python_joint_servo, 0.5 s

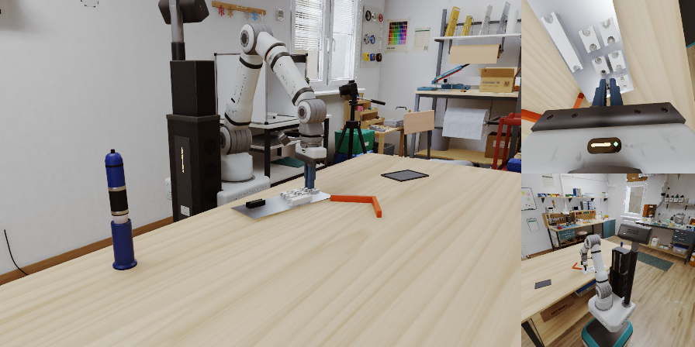R joints 107 18 114 0 48 100, -77 -441 799, 0 0 -100, 45 89 0, 6. Torso joints 306. Base. Camera -1099 -1081 1147, 75 61 -25, 63 -77 0
arm.servo_j([1.871, 0.319, 1.989, -0.003, 0.834, 1.741])
arm.gripper.move(0.006)
torso.move(0.306)
base.move(0.000, 0.000, 0.000)

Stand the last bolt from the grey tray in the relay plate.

arm.servo_j([1.869, 0.330, 1.993, -0.003, 0.819, 1.745])
arm.gripper.move(0.020)
